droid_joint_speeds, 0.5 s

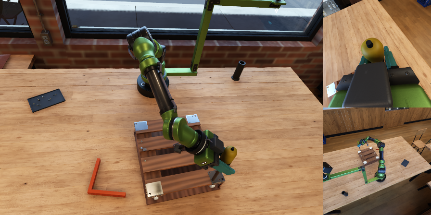R joints 24 47 40 72 14 62 -105, 570 165 211, 22 79 -57, 96 -28 -1, 40. Camera 837 -120 778, -66 14 -74, 12 99 8

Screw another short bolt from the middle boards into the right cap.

[0.46, -0.39, 0.08, 0.64, 0.50, -0.54, 0.09, 0.74]
